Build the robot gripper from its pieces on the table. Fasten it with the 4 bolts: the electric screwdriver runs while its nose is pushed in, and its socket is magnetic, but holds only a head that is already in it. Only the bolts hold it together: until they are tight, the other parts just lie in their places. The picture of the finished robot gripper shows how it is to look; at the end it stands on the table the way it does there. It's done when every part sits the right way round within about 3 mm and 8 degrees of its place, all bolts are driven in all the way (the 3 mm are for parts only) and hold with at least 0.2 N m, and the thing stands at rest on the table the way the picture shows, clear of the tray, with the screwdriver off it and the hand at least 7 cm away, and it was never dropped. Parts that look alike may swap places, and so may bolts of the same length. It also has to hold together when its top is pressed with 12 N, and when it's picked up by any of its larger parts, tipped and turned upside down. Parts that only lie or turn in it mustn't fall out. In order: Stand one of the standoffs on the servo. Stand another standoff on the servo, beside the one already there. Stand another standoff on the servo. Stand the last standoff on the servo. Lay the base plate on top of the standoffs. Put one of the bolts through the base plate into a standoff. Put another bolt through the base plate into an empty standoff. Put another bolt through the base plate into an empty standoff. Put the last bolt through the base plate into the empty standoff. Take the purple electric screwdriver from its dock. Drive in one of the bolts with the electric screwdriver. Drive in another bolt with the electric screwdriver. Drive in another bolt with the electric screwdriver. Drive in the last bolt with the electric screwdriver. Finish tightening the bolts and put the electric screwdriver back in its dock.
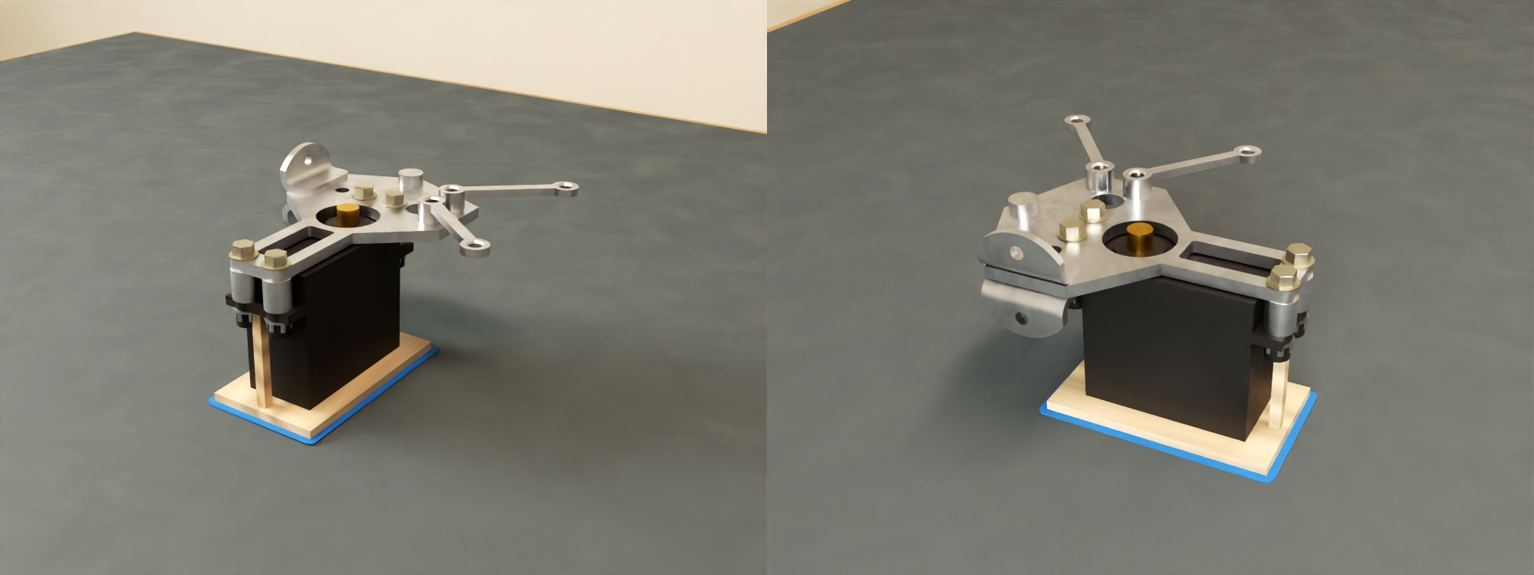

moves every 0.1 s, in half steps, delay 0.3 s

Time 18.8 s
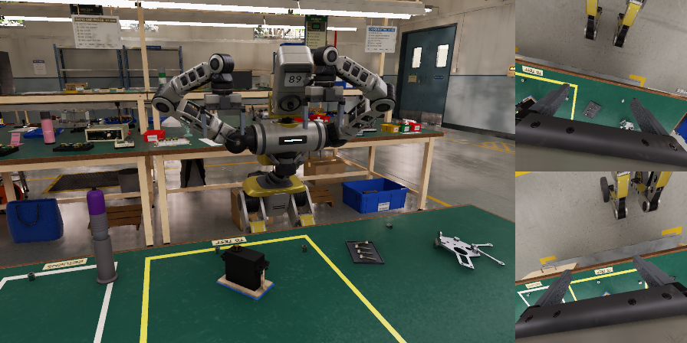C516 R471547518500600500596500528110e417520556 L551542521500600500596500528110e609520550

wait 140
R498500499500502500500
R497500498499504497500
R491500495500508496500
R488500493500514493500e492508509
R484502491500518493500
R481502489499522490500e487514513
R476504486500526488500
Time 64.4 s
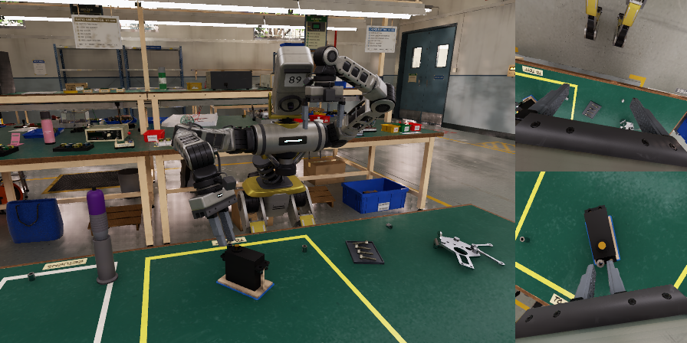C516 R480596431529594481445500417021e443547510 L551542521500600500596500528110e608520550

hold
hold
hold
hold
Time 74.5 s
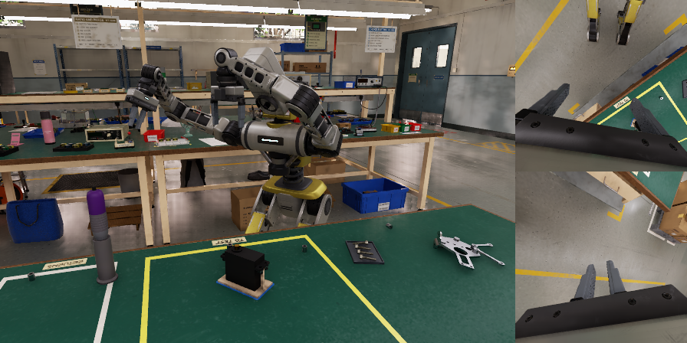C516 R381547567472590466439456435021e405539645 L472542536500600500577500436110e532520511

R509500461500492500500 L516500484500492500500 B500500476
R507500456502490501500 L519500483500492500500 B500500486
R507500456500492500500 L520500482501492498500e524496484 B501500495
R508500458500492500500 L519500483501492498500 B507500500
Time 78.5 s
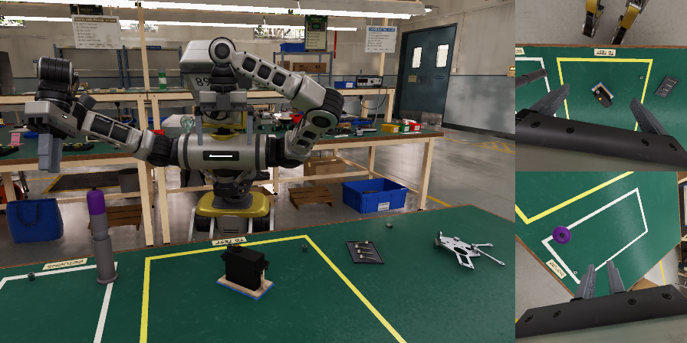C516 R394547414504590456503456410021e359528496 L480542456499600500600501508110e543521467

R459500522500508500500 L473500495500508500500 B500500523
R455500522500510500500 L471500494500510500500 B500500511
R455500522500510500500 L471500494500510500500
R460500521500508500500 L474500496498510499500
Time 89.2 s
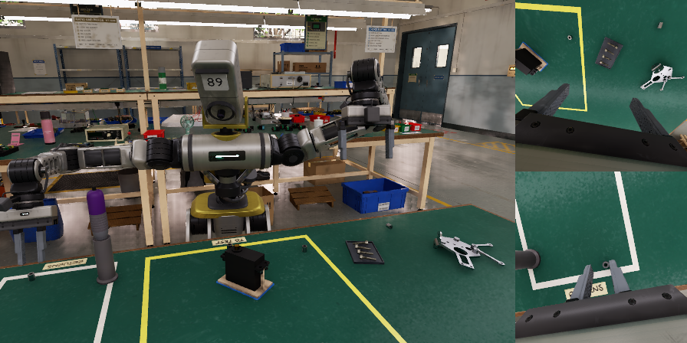C516 R364607426510594467404500472030e343565514 L569554455502597476599501511110e595533525

L513520501
hold
hold
hold
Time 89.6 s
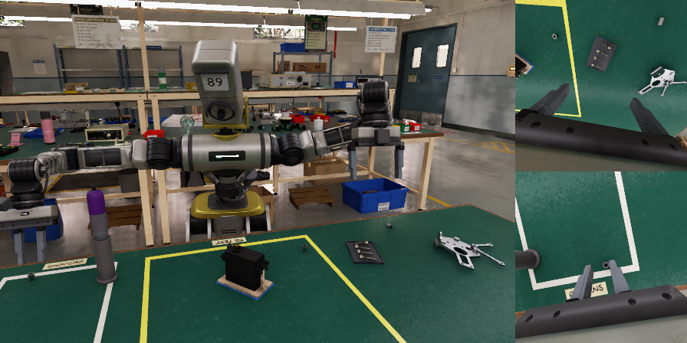C516 R364607426510594467404500472030e343565514 L575566455502597476599501512110e599543528

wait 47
R495508501
R488520505
R484534507
R487540506
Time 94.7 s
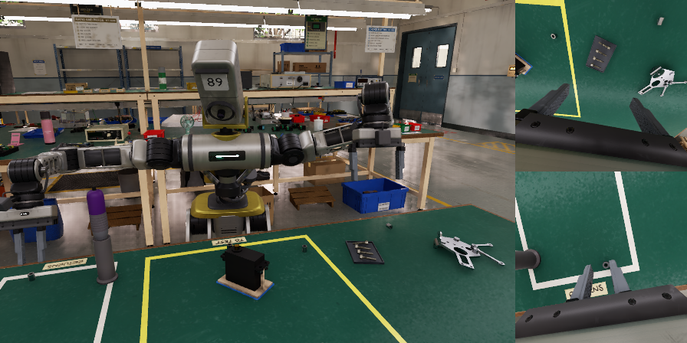C516 R364607426510594467404500472030e343565514 L576566455502597476599501512110e599544529

R495538504
R501530503
R502520501
hold
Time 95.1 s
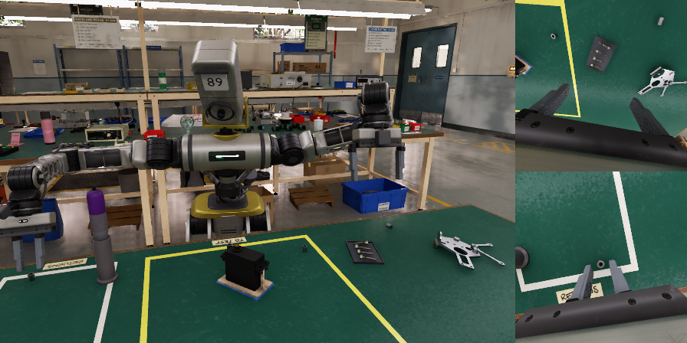C516 R361613427510594467404500472030e343566516 L576566455502597476599501512110e599544529

hold
R500502500501502498500
hold
R500502500500500500500
hold
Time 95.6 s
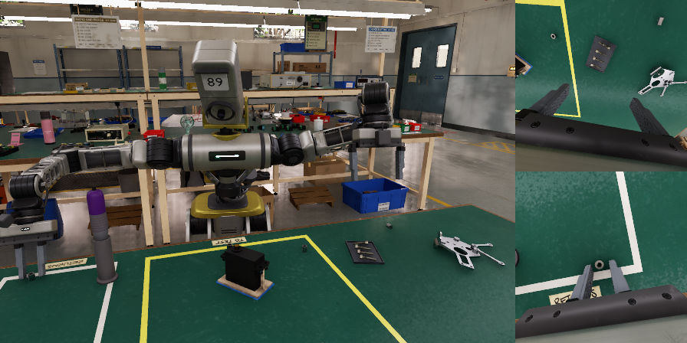C516 R362617427510594467404500472030e343567516 L576566455502597476599501512110e599544529

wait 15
R501502498
R504500498500500500481
hold
hold
R501500498501500498497
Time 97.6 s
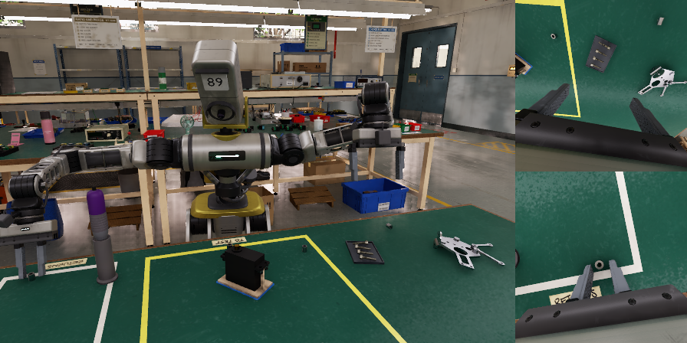C516 R362617427510594467404500472030e343567516 L576566455502597476599501512110e599544529

hold
R500500500500500500496
hold
hold
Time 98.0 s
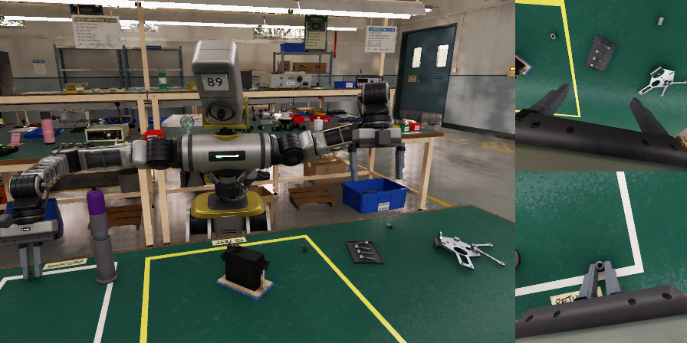C516 R362617427510594467404501472014e343566516 L576566455502597476599501512110e599544529

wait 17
R500486500
R499466502
R504454514500498500500
R515452530500496500500
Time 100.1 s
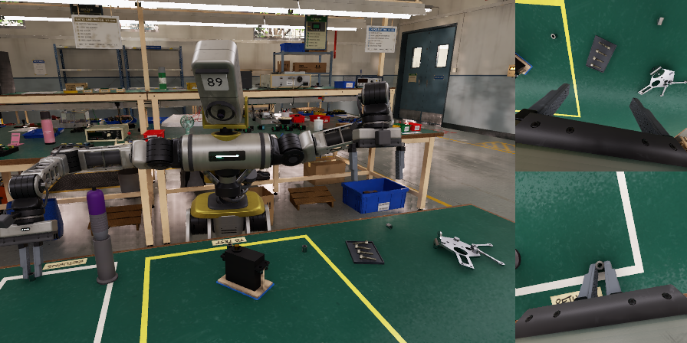C516 R362617427510594467404501472014e343566516 L576566455502597476599501512110e599544529

R532448544500492500500
R551444555502488501500
R567442556502486501500e501514510
R576442549503486499500
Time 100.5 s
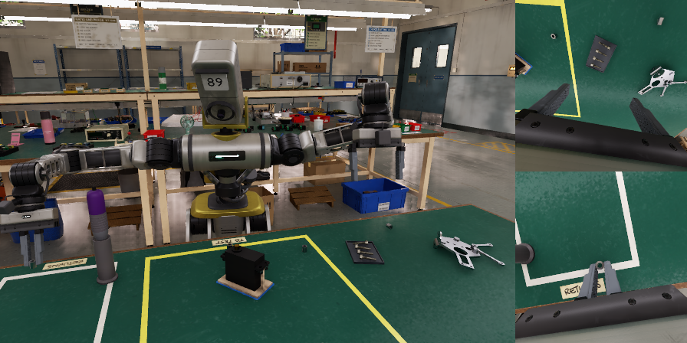C516 R363608430510594467404500471014e343567518 L576566455502597476599501512110e599544529

R584448542503484499500
R593454536503484499500
R599460525503484499500
R603464519503484499500
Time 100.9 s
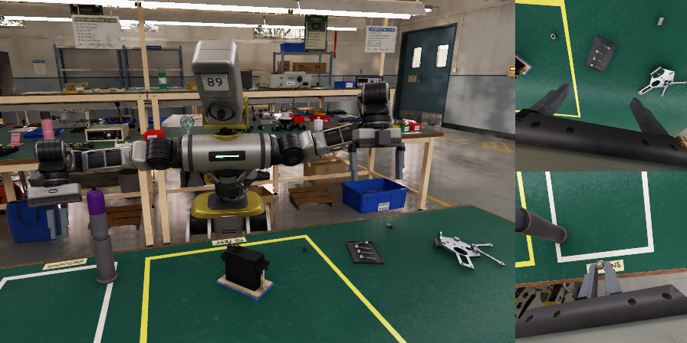C516 R376596441513594468408500462014e343570520 L576566455502597476599501512110e599544529

R606468513501484498500
R608470510501482498500
R609476504501482498500e526426432
R608480498500484500500
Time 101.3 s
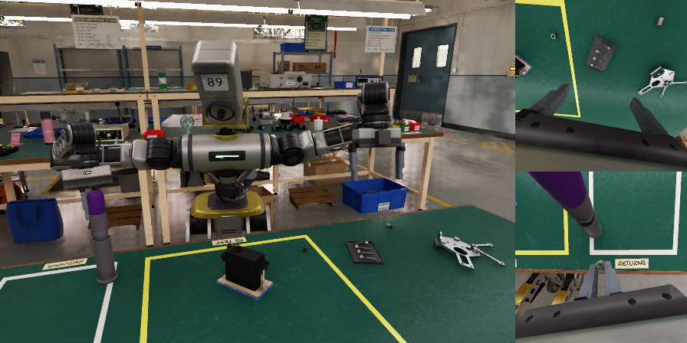C516 R397587447516595472413500451014e343562512 L576566455502597476599501512110e599544529

R607482496498484499500
R611486493499482497500
R609488488501482498500
R606490481499484497500e571442430
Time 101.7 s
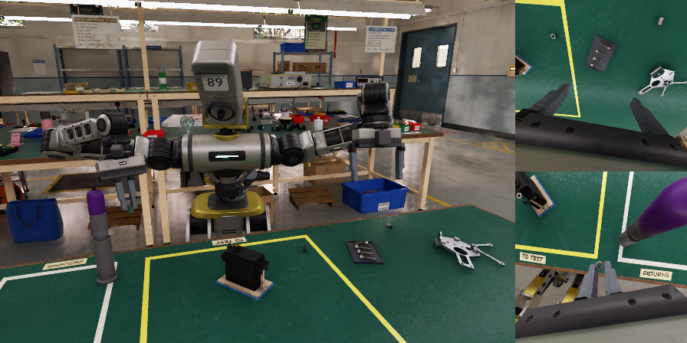C516 R420581448519595474419500441014e349547497 L576566455502597476599501512110e599544529

R606496474499484497500
R607504468499482497500
R605514460499482497500
R600524452498482496500e586490441
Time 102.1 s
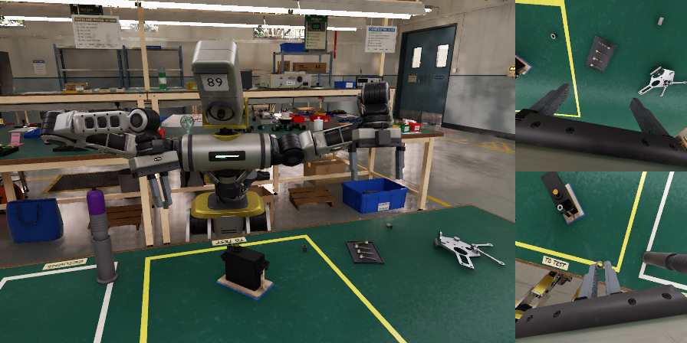C516 R443579446522595477427500431014e362534482 L576566455502597476599501512110e599544529

R588534445498484496500
R576544438497484498500
R555548437497488498500
R532548445497492498500
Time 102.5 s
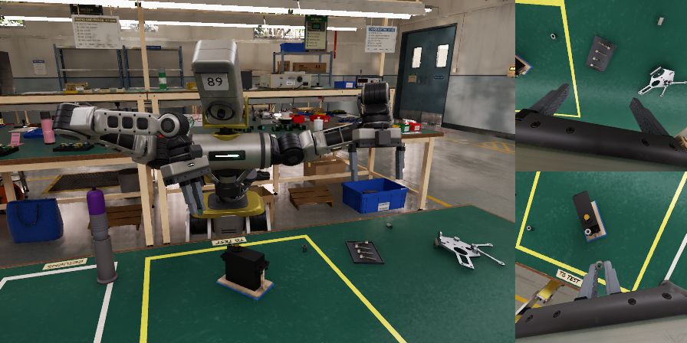C516 R465582438526595480437501423014e381528467 L576566455502597476599501512110e599544529

R515542462498494499500
R507538483
R502524497
R500510500
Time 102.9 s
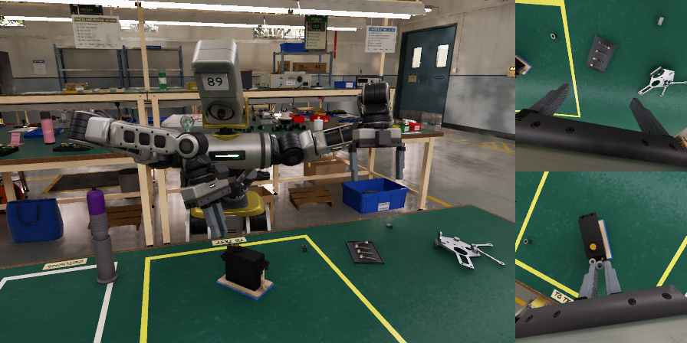C516 R477591427529594481444501417014e393533459 L576566455502597476599501512110e599544529

hold
hold
hold
hold
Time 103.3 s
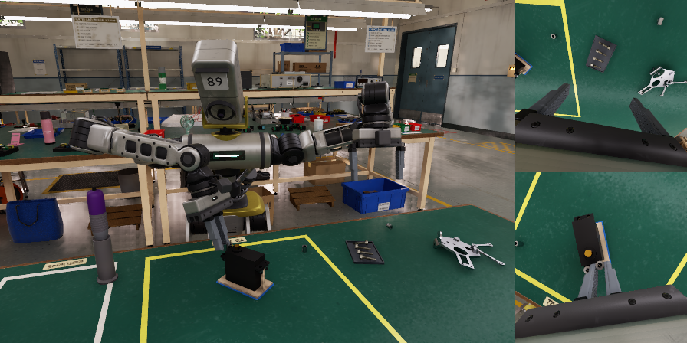C516 R478596425529594481445500416014e394536457 L576566455502597476599501512110e599544529

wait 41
R499500502
R496500502
R494502503
R494502503500502500500
R495504501
R497508501
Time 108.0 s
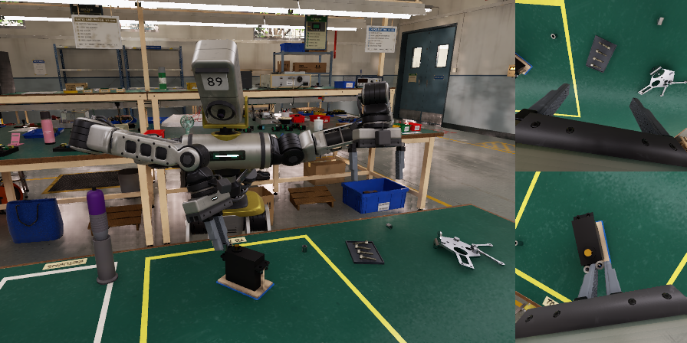C516 R478597425529594481445500416014e394536457 L576566455502597476599501512110e599544529

R499512502
R501510503
R500508500
R500508500
